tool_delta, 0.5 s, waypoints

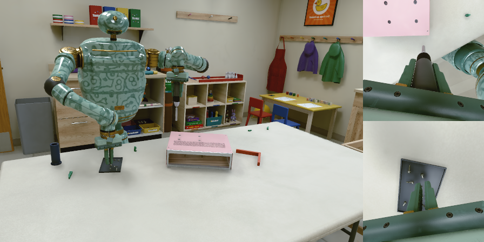R -312 563 1140, 0 100 0, -85 0 -53, 7. L -12 301 1451, 1 100 -1, -96 1 30, 33. Base. Camera 600, 1 30 95, 100 -4 0

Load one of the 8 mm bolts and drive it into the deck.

R501500503500500501501 L500500499500500500467 B500500500
